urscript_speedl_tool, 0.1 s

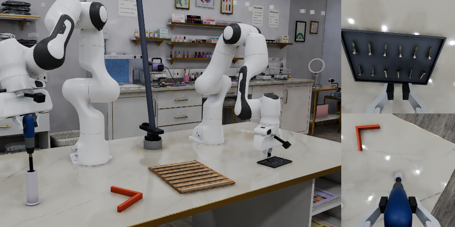R -457 238 1107, 30 94 -18, -53 1 -84, 35. L 467 474 1602, 0 100 0, -71 0 -70, 14. Camera 509, 0 17 98, 100 -1 0

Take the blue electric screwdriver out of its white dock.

speedl(in_tool([0.061, 0.001, -0.144, 0.00, 0.00, 0.00]), a=5) # right
rq_move(254) # right
speedl(in_tool([0.000, 0.000, 0.000, 0.00, 0.00, 0.00]), a=5) # left
rq_move(210) # left
